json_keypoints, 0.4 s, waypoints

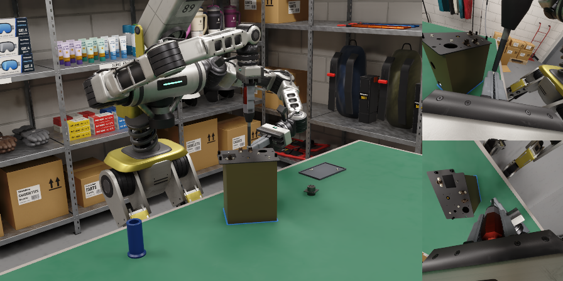R 334 119 1065, 1 0 -100, -87 49 -1, 33. L 335 130 920, -8 -97 -23, -100 8 0, 1. Base. Camera 1397 -947 1420, -73 62 -30, 66 75 -4
{"right": {"points": [333.0, 119.3, 1185.3, 356.8, 106.1, 1065.5, 310.7, 131.8, 1065.2]}, "left": {"points": [345.1, 245.9, 948.2, 324.8, 130.4, 920.4, 346.1, 128.7, 920.3]}, "base": [0.0, 0.0, 0.000]}

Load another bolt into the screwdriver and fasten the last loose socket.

{"right": {"points": [332.9, 119.4, 1186.3, 351.9, 108.5, 1066.4, 314.8, 129.8, 1066.2]}, "left": {"points": [344.6, 245.6, 948.5, 317.4, 130.9, 920.1, 352.7, 128.1, 919.8]}, "base": [0.2, 0.0, 0.001]}
